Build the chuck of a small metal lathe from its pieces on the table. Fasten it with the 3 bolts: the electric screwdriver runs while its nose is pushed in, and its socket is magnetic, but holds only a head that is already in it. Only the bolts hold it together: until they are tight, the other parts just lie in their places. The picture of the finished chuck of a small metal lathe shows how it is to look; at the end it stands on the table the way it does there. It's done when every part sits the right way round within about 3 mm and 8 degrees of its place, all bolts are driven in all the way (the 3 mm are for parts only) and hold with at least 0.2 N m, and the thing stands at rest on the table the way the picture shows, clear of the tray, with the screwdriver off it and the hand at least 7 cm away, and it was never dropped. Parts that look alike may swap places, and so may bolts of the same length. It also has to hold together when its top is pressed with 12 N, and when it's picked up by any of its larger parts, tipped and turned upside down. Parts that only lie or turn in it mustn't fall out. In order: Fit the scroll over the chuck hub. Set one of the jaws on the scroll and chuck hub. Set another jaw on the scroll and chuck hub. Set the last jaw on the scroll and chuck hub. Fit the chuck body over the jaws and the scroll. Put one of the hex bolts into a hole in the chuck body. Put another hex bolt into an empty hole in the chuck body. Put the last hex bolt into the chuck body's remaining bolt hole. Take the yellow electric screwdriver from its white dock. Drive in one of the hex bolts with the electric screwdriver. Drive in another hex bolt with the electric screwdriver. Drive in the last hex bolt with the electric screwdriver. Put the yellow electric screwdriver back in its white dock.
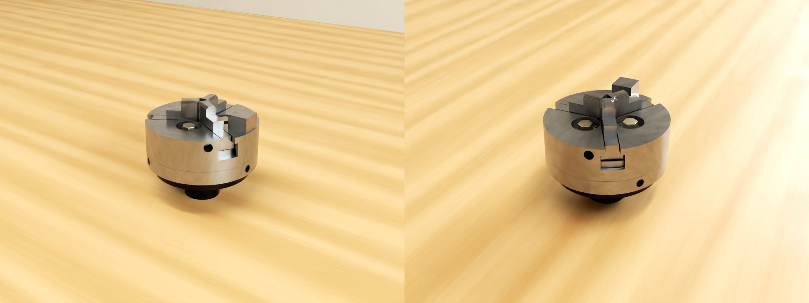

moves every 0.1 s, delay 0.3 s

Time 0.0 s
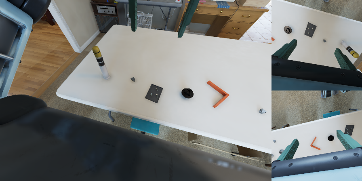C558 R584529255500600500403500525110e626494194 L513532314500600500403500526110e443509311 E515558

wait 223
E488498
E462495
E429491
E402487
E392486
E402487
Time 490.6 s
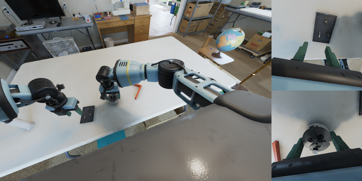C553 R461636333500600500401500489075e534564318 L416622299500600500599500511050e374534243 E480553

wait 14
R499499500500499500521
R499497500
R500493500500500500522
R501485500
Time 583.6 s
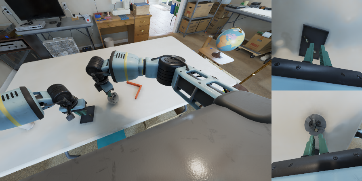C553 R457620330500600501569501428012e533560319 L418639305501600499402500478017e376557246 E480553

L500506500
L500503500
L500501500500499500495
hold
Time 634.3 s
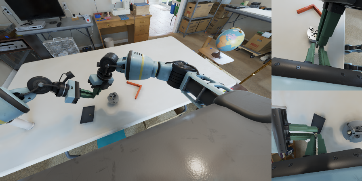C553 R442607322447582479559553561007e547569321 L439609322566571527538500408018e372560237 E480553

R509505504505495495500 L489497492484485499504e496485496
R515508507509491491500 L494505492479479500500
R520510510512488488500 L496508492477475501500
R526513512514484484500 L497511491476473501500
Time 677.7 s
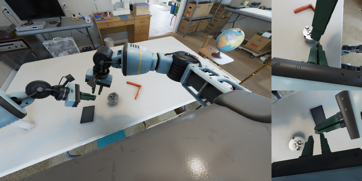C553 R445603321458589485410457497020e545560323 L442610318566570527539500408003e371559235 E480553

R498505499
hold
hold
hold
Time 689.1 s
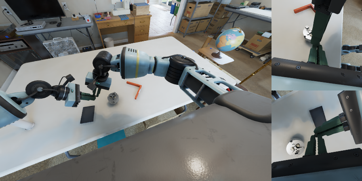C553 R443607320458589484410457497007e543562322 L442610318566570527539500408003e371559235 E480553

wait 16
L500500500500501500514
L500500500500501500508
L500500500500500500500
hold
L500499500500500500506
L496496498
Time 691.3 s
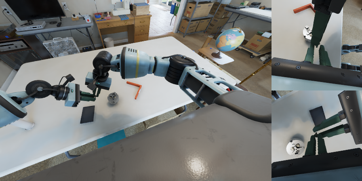C553 R443607320458589484410457497007e543562322 L442610318566570527538500408011e371559236 E480553

L491491496
L484484493
R500501500 L477480491500500502506
R503503504501499497500 L468481489498500505500
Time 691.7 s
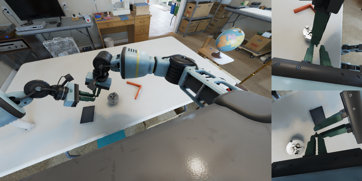C553 R443607320458589484410457497007e543562322 L440608317566570527538500408017e370558234 E480553

R508506510503498494500 L460484489497500507506
R516510518506496488500 L454487489496500509500
R522516526509494483500 L452488488495500510506
R525518530511492480500 L450489489495500510500
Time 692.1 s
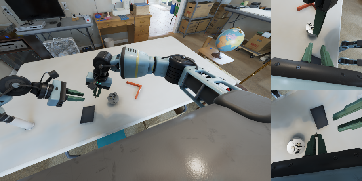C553 R445609323462591485408460495007e542561322 L426600313561575526539500408029e366553227 E480553

R526520531510492479500 L450489489495500511505e496485490
R521520524508494484500 L450488489495500511500
R514521516505496489500 L451487488496500511506
R508519509 L450486487496500511500
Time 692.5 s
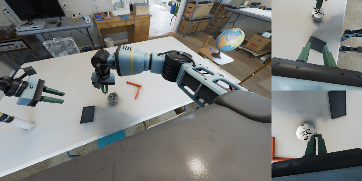C553 R455616335490599496402489481007e536557321 L405595308549585520539500408040e364547221 E480553

R503516502501500498500 L449486488495500511506
R501512501 L449487488495500511500
R500508500 L450488488495500511506
L450488488495500511500e500489499
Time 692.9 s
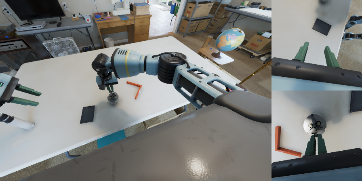C553 R459624339500600500403500478007e533559319 L383589302534593514539500408052e363542217 E480553

R500501499e501499501 L450488488495500511506
L449488487495500511500
L450487488496501511504
L454491489496500511500
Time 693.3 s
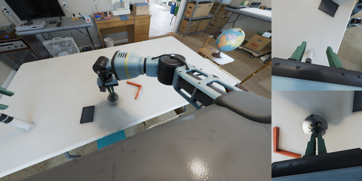C553 R460626338500600500403501478007e533559319 L361583296519598507539499408064e363537216 E480553

L459490491496500509500
L471492494497500507500
L483495497
L492497498499500503500
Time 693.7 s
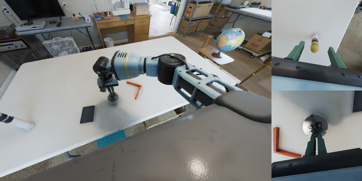C553 R460626339500600500402500478007e533559319 L340578291505600501539499408068e364535219 E480553

L497499499500500502504
hold
L500500500500500500500
hold
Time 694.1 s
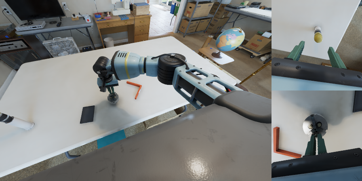C553 R459626339500600500402500478007e533559319 L336577290500600500538500408072e364534219 E480553

hold
hold
L500500501500500500503
hold
L500501500500500500494
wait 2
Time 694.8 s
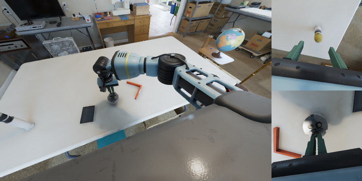C553 R459626339500600500402500478007e533559319 L336577291500600500538500408075e364534220 E480553

hold
hold
hold
hold
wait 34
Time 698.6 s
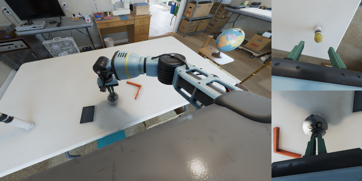C553 R459626339500600500402500478007e533559319 L336577290500600500538500408070e364534220 E480553

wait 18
R500501500
R499502500
R499504500
R499505500
R500505500
R500504500
R500503500
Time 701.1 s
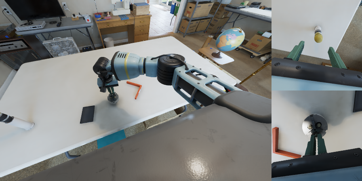C553 R459628339500600500402500478007e532560319 L336577290500600500538500408070e364534220 E480553

R500502500
R501502500
R501502500
R500501500
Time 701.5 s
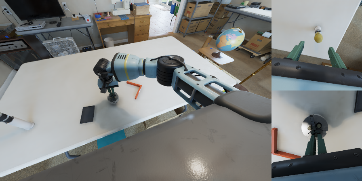C553 R459629339500600500402500478007e532560318 L336577290500600500538500408070e364534219 E480553

hold
hold
hold
hold
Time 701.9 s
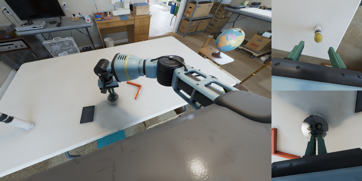C553 R459629339500600501402500478007e532561319 L336577290500600500538500408070e364534220 E480553

hold
hold
hold
hold
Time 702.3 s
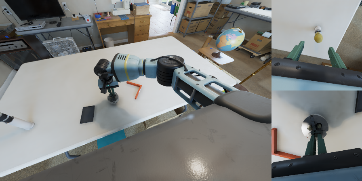C553 R459629339500600501402500478007e532561318 L336577290500600500538500408070e364534220 E480553

hold
R500501500500499500514
hold
R500501500500500500494
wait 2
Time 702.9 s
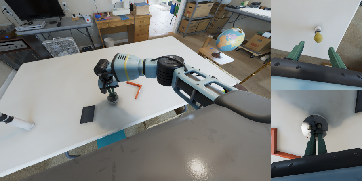C553 R459629339500600501403500477021e532561318 L336577290500600500538500408070e364534220 E480553

hold
R498501498499500501503
R498498498
R499494499
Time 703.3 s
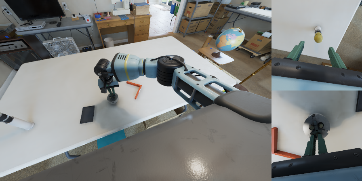C553 R460629339501600501403501477009e532560319 L336577290500600500538500408070e364534220 E480553

R500485501500500500500
R500478500
R500480500
R501487500 L500500500
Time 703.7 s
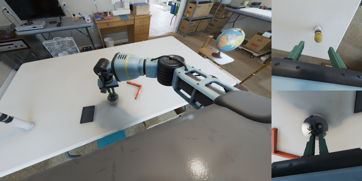C553 R459627339500600500403500477012e533559319 L336577290500600500538500408070e364534219 E480553

R501494500
R500498500
hold
hold
